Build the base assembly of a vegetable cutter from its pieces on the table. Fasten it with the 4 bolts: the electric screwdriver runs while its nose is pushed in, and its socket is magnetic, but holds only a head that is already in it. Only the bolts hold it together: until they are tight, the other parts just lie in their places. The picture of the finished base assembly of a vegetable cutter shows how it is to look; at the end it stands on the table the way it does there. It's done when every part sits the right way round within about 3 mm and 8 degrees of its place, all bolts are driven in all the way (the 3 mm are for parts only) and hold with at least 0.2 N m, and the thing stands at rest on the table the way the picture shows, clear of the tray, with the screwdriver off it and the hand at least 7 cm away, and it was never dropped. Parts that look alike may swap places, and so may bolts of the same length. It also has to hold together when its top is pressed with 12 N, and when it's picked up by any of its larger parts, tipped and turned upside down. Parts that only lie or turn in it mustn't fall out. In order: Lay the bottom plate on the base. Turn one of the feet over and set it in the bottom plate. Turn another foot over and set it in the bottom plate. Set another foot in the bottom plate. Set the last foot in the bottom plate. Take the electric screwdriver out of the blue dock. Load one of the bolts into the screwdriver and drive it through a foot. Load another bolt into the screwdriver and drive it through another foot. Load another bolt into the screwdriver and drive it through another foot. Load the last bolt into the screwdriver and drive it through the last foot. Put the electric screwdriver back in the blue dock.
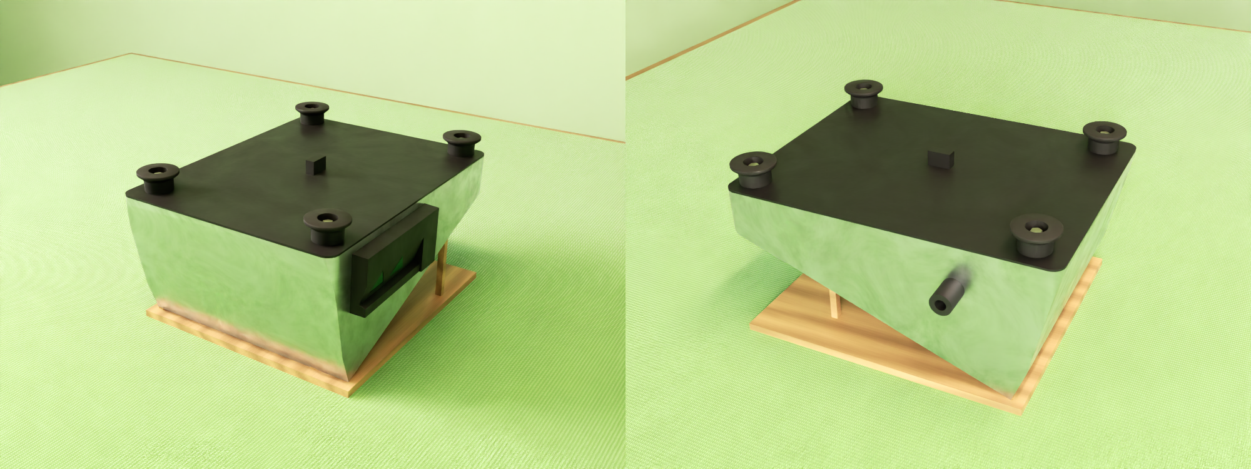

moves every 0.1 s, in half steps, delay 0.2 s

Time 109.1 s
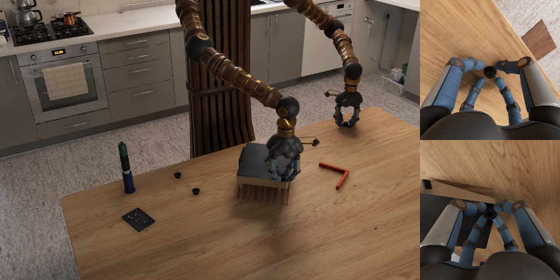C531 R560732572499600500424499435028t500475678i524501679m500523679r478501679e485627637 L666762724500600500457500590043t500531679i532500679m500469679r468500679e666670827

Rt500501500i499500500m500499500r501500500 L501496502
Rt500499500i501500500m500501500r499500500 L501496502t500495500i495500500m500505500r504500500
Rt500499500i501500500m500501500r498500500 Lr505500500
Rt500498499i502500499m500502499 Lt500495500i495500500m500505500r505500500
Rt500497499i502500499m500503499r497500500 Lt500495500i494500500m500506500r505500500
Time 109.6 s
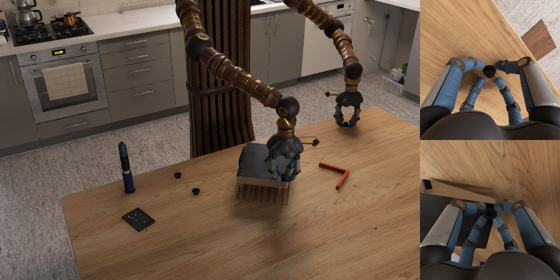C531 R560732572499600500424499435030t500474679i526501680m500524679r477501680e486627637 L667762724500600500457500590042t500531679i531500679m500469679r468500679e666670827

Rt500493500i508500499m500508500r489500500 Lt500495500i495500500m500506500r505500500
Rr487500500 Lt500495500i494500500m500506500r505500500
Rt500497501i505500500r488499500 Lt500495500i494500500m500506500r505500500
Rr492499500 Lt500495500i494500500m500506500r505500500
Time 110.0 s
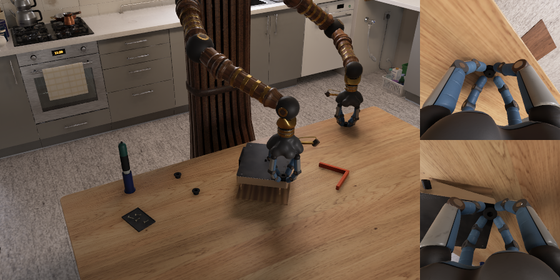C531 R560732572499600500424499435037t500470678i528501679m500527678r475501679e486627637 L667762724500600500457500590028t500524679i524500679m500476679r474500679e666670827

Ri500499500r497499500 Lt500495500i494500500m500506500r505500500
Rr502500500 Lt500500499i499500499m500501499r506500500
Rr504500500 Lt500497499i496500498m500505498r502500499
Lt500494497i491500495m500509495r506500496
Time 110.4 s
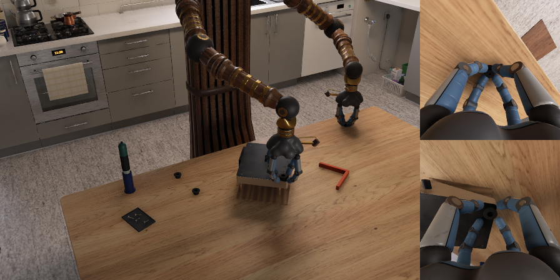C531 R560732572499600500424499435045t500467679i533500679m500532679r463500679e485627637 L667762724500600500457500590020t500519680i520500680m500480681r480500679e666670827

Lt500490495i486500493m500514493r509500494
Li486500493m500514493r510500494
Rr501500500 Lm501514493
hold
